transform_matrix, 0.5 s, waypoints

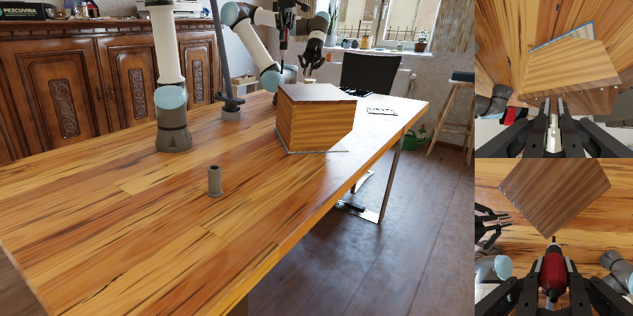R 283 5 412, 0 -1 -100, 6 -100 1, 30. L 323 160 254, 15 -62 -77, 96 29 -4, 10. Camera 989 -1129 489, -58 69 -43, 76 64 1
right matrix: 0.998 0.065 -0.004 0.283 0.065 -0.998 -0.009 0.005 -0.005 0.009 -1.000 0.412; gripper: 0.030
left matrix: -0.250 0.956 0.154 0.323 0.726 0.290 -0.624 0.160 -0.641 -0.044 -0.767 0.254; gripper: 0.010

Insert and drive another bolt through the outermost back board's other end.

right matrix: 0.998 0.065 -0.005 0.285 0.065 -0.998 0.000 0.043 -0.005 0.000 -1.000 0.386; gripper: 0.020
left matrix: -0.295 0.952 0.081 0.387 0.859 0.302 -0.413 0.261 -0.418 -0.053 -0.907 0.253
